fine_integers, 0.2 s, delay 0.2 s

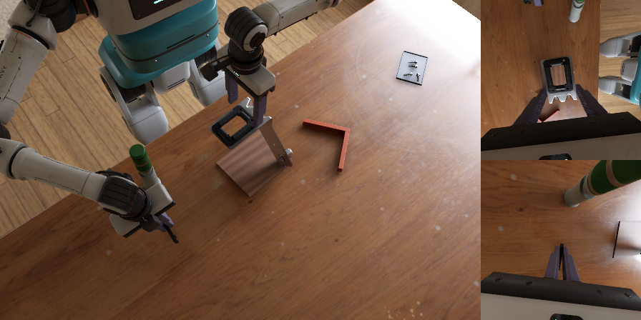R 476 -263 817, 1 21 -98, 2 98 21, 8. L 397 23 980, 0 1 -100, -99 -14 0, 76. Base. Camera 868 -302 1828, -38 25 -89, 55 83 0
47596,-26296,81711,297,31203,3353,832,39674,2291,97983,-23689,20579,97,7609,0,0,0

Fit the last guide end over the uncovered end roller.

47104,-22796,85467,-6978,29106,5696,674,39667,2302,97973,-23673,20571,103,7609,-13,4,4
